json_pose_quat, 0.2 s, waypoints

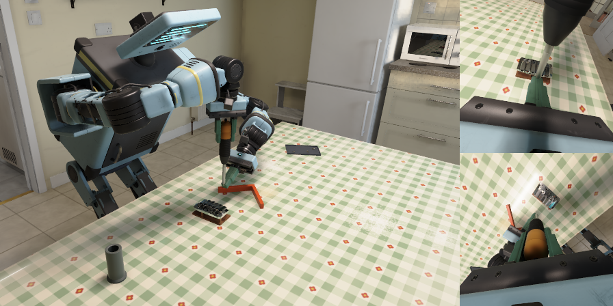R 492 -17 1003, -1 0 -100, -59 -80 1, 33. L 490 -4 838, 5 -87 -50, -100 -6 0, 0. Base. Camera 1109 -866 1429, -52 74 -41, 81 59 3
{"right": {"position": [0.492, -0.017, 1.003], "rotation": [0.001, 0.950, -0.313, -0.004], "gripper": 0.033}, "left": {"position": [0.490, -0.004, 0.838], "rotation": [0.345, 0.630, -0.593, 0.363], "gripper": 0.000}, "base": [0.000, 0.000, 0.000]}

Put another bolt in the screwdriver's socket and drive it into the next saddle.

{"right": {"position": [0.492, -0.017, 1.006], "rotation": [-0.001, 0.950, -0.312, -0.002], "gripper": 0.000}, "left": {"position": [0.491, -0.004, 0.840], "rotation": [0.344, 0.629, -0.593, 0.367]}}
